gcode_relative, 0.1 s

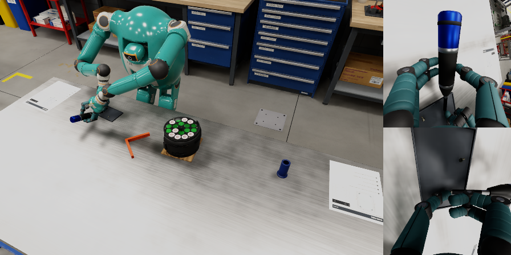R 370 -121 19, 32 -1 -95, 95 -3 32, 0, tips 0 -1 146, 12 11 108, -12 11 109. L 513 -122 73, 30 -65 -70, -31 -76 57, 28, tips 0 23 145, 12 -22 146, -12 -22 146. Base. Camera 1305 875 1007, -68 -31 -67, -41 91 -1

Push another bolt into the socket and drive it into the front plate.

T2 G91 G1 X0.0 Y0.0 Z0.0 A0.0 B0.0 C0.0 S13.1
